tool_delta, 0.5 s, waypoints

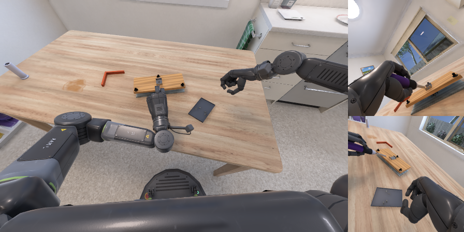R 242 401 388, -27 95 -15, -54 -2 84, 2, tips 17 35 106, 18 59 107, 6 43 74, -10 40 66, -22 39 60. L -62 403 361, -18 50 84, 8 86 -50, 22, tips 14 -27 124, 24 -64 125, 5 -64 125, -10 -42 56, -22 -42 51. Base. Head -3 53. Camera 555, 0 85 53, 100 0 0

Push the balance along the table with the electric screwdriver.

R500500500500500500499t500500500i500500500m500500500r500500499l500500500 L500500500500500500486t502477493i498512495m501511496r500500500l500500500 B500500500
